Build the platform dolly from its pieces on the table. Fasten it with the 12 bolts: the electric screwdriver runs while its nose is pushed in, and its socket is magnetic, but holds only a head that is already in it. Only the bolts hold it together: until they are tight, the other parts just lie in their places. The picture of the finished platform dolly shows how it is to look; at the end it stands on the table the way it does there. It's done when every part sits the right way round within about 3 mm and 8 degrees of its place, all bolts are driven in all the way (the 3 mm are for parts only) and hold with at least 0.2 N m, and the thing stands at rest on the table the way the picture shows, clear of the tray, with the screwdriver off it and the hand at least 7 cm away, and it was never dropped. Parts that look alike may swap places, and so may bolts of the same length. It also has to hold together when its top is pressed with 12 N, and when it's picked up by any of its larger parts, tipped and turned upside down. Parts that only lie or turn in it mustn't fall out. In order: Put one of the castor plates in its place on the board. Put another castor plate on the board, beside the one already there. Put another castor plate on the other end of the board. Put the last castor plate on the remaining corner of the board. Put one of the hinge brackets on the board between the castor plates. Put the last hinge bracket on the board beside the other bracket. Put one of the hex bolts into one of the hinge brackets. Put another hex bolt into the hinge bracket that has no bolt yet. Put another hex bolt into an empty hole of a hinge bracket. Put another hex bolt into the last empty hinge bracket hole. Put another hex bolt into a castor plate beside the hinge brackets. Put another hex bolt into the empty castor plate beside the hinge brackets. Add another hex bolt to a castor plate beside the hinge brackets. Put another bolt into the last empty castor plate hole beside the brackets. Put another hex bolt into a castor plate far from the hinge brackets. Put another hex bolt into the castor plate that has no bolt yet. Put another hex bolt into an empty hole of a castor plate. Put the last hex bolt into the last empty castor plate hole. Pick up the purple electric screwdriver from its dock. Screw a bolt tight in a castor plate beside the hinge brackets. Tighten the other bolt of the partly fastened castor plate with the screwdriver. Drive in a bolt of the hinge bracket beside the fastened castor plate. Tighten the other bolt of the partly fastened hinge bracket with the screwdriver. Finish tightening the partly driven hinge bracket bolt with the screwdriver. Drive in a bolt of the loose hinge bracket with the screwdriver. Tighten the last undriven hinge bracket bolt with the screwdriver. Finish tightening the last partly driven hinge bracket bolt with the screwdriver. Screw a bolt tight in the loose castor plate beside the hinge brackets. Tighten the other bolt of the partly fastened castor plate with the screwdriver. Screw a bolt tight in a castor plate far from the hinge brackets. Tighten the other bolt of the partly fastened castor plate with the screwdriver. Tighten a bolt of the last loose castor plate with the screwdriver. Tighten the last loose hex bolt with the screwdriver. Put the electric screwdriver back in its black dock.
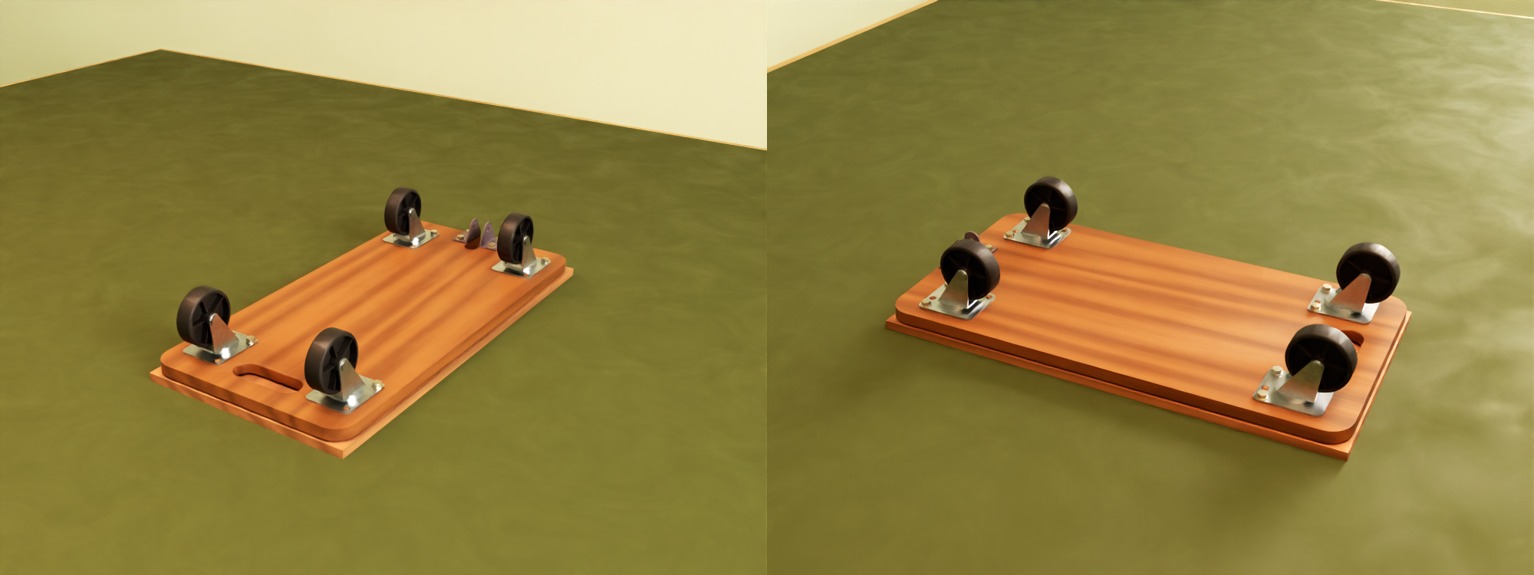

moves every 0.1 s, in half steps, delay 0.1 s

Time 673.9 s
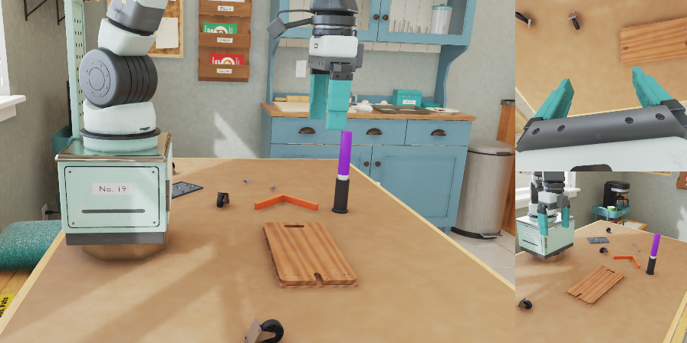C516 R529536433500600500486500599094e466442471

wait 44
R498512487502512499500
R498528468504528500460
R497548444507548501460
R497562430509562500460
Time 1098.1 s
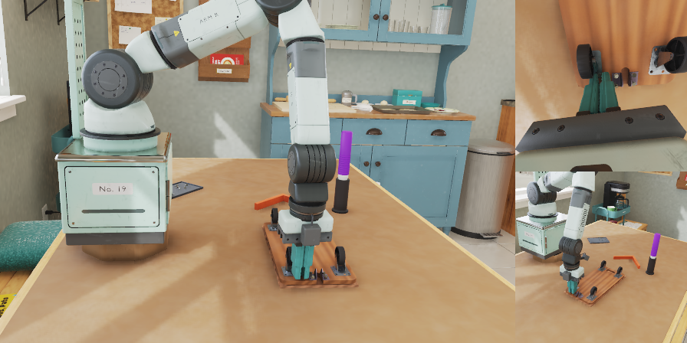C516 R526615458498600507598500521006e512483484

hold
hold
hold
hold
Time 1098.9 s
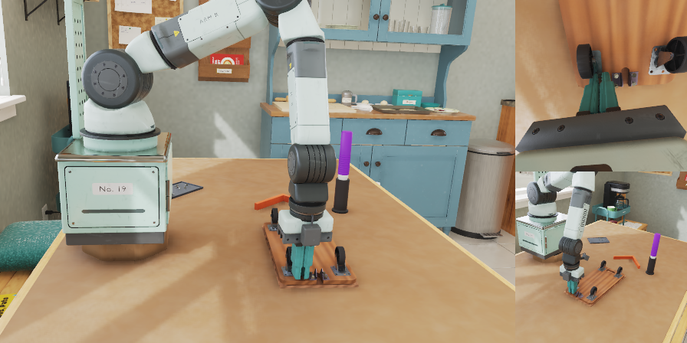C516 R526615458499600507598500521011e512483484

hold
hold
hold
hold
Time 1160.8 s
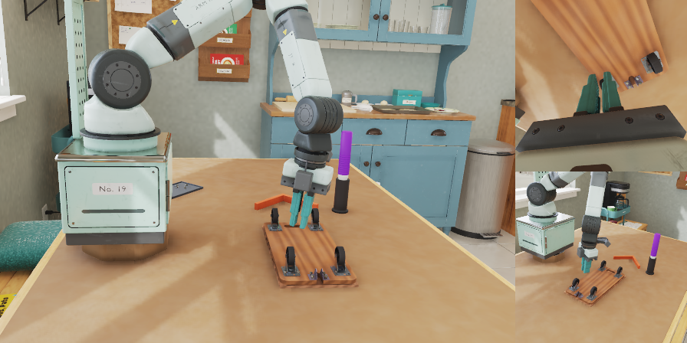C516 R527596483487599499595513472011e500473523

R507486603488488512500
R505488607488486512500
R498490603487486511500
R491492602486486509500
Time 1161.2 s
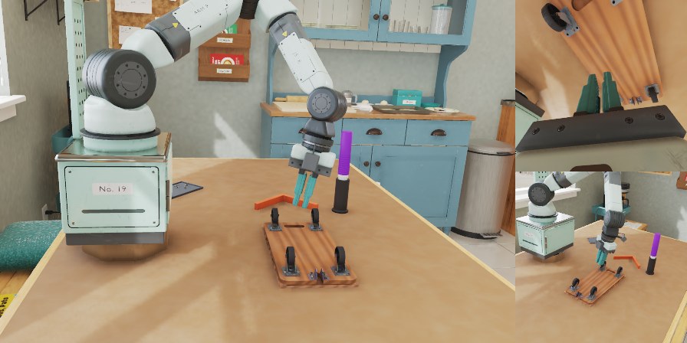C516 R528593505478597489596519480011e491477542

R485492603486486507500
R481494598486486507500
R477494600483486506500e443530570
R473496600483486506500
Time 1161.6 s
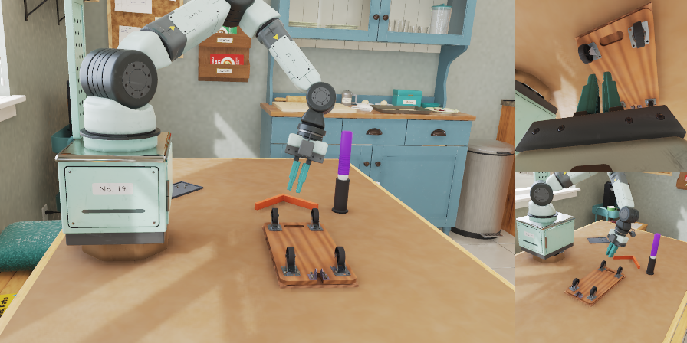C516 R525591526475594476597523487011e479482557

R467496598484486503500
R464498595485486501500
R457500590483486502500
R450504586482486500500
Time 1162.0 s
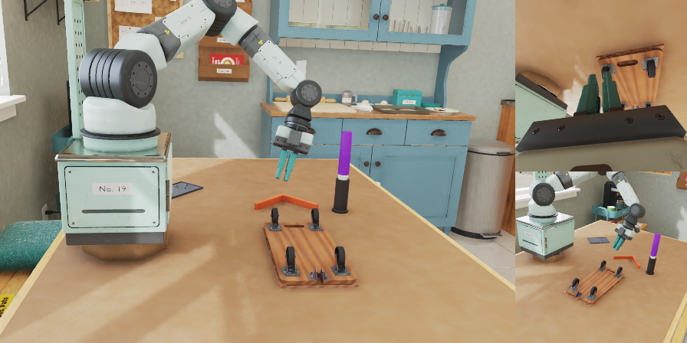C516 R516590549477588460597523495011e466488568

R446506586484486499500e430536543
R442506588485486496500
R438506588482486495500
R435508582482486495500
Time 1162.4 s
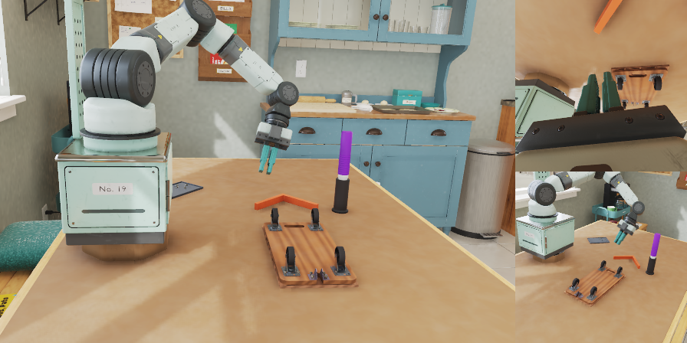C516 R506591565483584448598521502011e451496576

R430512576484484494500
R426514567486484494500
R421512562485486492500
R419510557486486489500
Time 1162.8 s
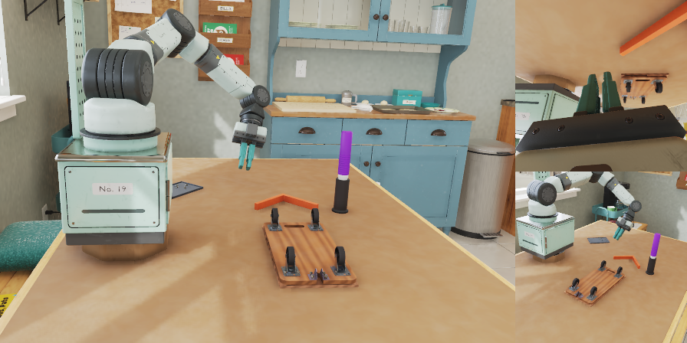C516 R491594581493577437598517510011e437503581

R415514554486484489500
R416518552486484489500
R414520548488484488500
R413522540489484487500
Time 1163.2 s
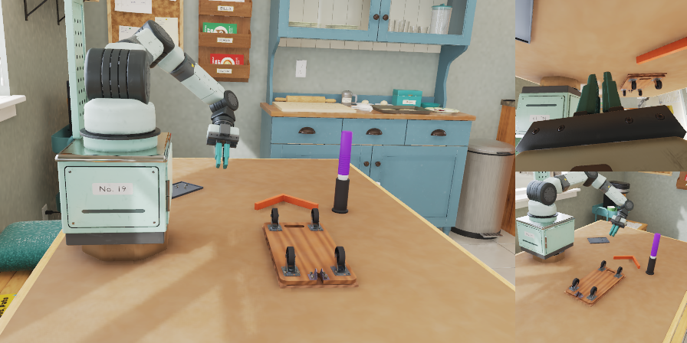C516 R473597593507570429597510520011e422512582

R413528535489484487500
R413534535491486486500
R424536530492488488500
R442538521494490492500
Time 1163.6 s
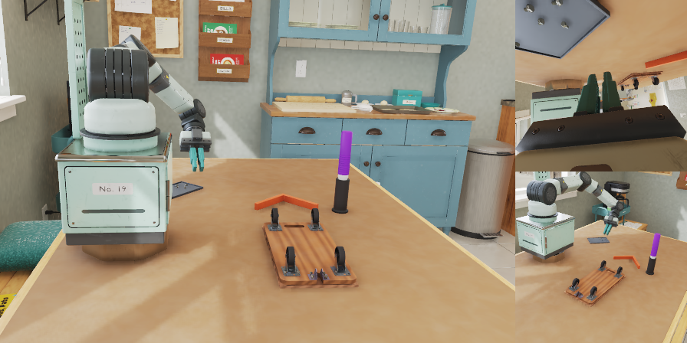C516 R452604601524563426595502532011e411523581

R468528511
R487514504499498498500
hold
hold
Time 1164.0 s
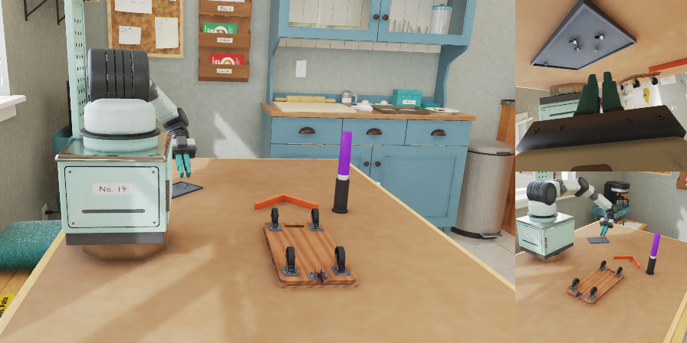C516 R448607602527561426594500534011e409528581

hold
hold
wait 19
R500504500
R500514500
